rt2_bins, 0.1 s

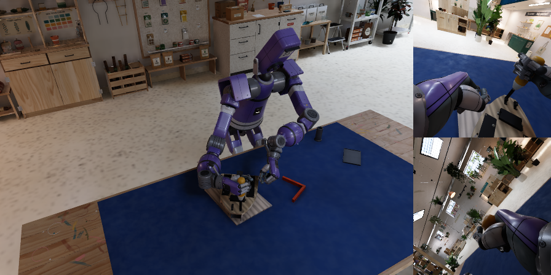R 571 -384 228, 18 98 4, 98 -18 4, 0, tips 36 63 103, 20 36 70, 6 34 70, -9 32 64. L 519 -309 137, -9 -72 -68, -99 -1 14, 0, tips 35 -65 102, 21 -42 64, 5 -40 64, -10 -38 58. Base. Camera 1389 -964 1104, -77 34 -54, 44 90 -5

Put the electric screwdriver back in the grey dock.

0 128 128 128 128 128 128 255 128 128 128 128 128 128 128 128 128 128 128 128 128 128 128 128 128 128 255 128 128 128 128 128 128 128 128 128 128 128 128 128 128 128
